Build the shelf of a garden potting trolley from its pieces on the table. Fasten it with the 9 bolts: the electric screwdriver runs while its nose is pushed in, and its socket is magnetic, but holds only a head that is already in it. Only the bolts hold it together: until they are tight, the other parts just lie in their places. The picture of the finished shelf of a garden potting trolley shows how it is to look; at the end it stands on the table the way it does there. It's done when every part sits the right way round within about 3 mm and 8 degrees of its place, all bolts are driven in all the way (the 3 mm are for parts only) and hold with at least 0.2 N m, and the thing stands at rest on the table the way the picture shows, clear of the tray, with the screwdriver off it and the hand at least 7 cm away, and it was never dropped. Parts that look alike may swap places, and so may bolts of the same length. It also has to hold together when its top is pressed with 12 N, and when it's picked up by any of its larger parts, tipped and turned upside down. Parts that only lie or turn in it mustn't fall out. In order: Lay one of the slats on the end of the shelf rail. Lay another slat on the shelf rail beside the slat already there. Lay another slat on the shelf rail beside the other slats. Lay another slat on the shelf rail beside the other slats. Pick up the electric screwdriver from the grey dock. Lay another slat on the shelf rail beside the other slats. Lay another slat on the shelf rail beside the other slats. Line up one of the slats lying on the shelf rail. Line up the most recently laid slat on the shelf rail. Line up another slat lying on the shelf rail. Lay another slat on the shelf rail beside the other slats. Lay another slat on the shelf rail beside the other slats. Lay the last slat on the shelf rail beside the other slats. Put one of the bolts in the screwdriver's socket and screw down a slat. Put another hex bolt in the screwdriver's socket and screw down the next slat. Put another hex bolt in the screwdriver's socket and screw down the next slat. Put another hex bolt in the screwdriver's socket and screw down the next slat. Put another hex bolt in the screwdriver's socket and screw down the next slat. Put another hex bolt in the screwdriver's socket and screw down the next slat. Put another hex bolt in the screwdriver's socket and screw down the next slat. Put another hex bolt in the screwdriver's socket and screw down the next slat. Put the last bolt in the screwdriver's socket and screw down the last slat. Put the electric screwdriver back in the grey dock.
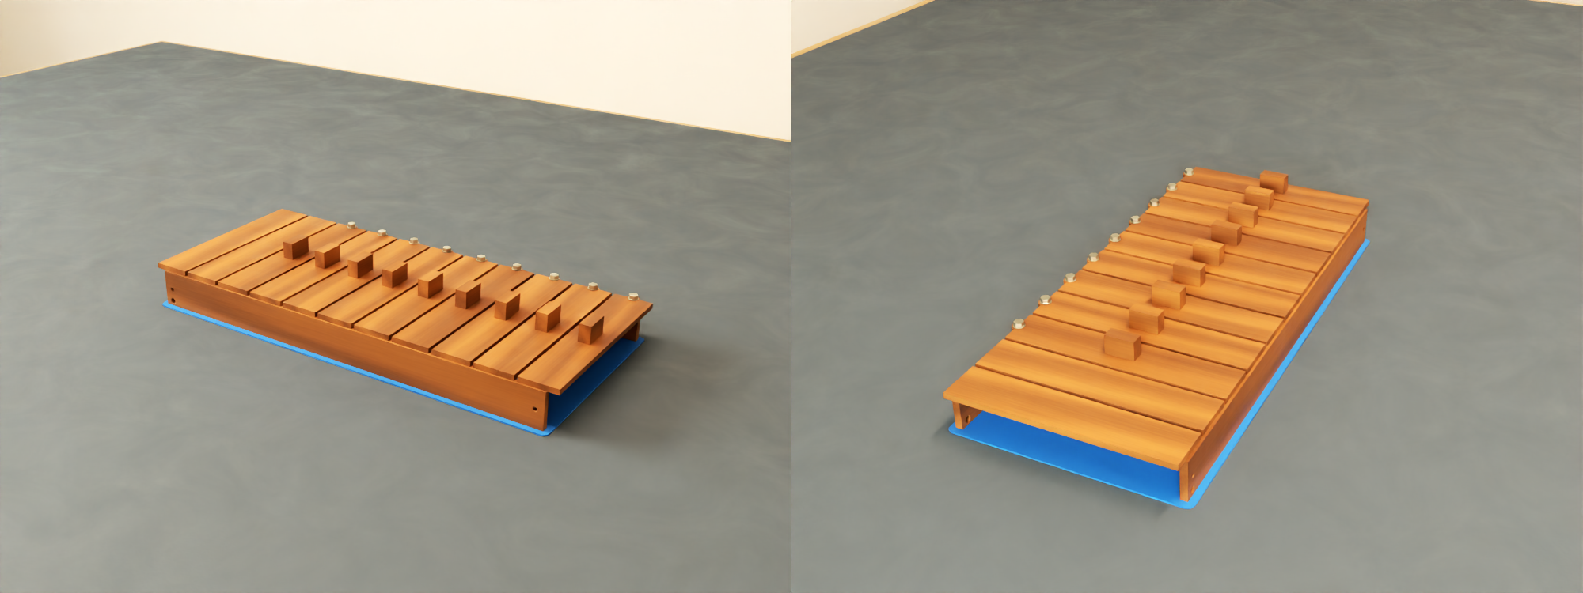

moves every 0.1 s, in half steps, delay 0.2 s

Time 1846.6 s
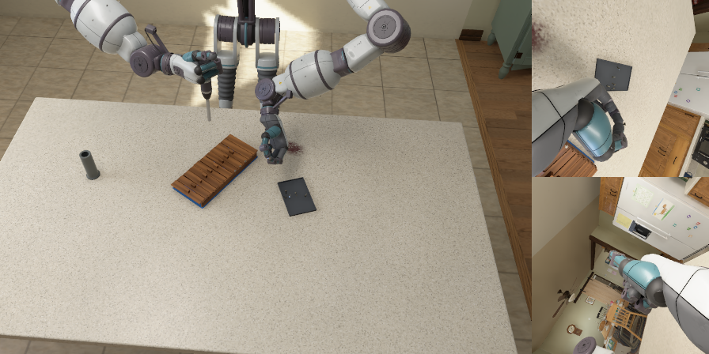C550 R473711535595487527527500404000t586616598i532547583m507543573e334676610 L499806524460497409452416524000t524452633i528435635m509445586e593721581

L492492501475526490500e527528532
L490492501473526488500
L492494503475526488500e513506515
L490492499475526488500e522512522
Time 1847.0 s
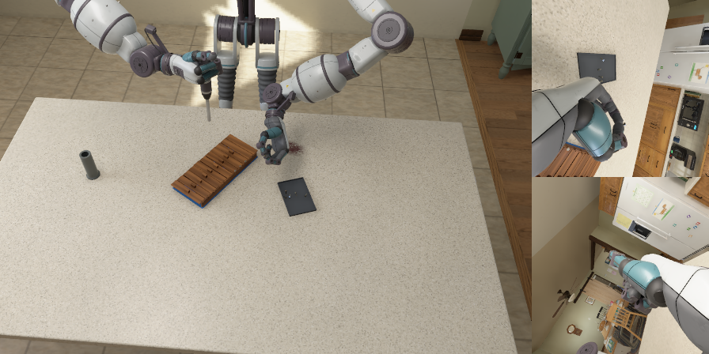C550 R472711535595487527527500404000t586616598i532547583m507543573e334676610 L495803525442486420452426548000t524451633i528435635m509445587e599727587

R500498500 L490492499475526488500
R508500501 L490494501477528488500e513502511
R516496501 L490486497475528488500e517502517
R530500497 L492490497475526488500e518508521
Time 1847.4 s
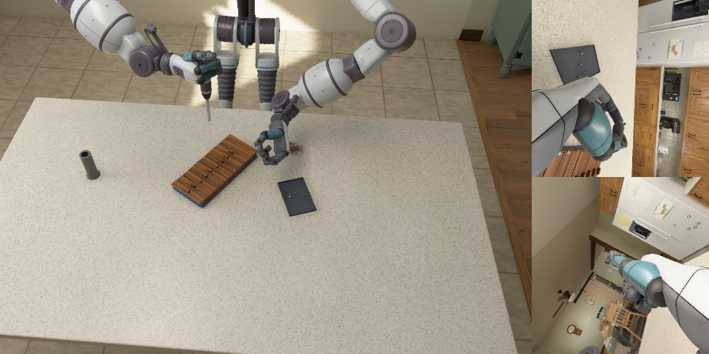C550 R472712535595487527527500404000t586616598i532547583m507543573e334676610 L492802526427478436457442569000t524451633i528435635m509445586e602729590

R546502496 L492494499477526490500
R562498495 L490490497477526490500
R572500494e537522461 L488488497475526488500
R576500494e541522458 L488488497475526488500e506498503
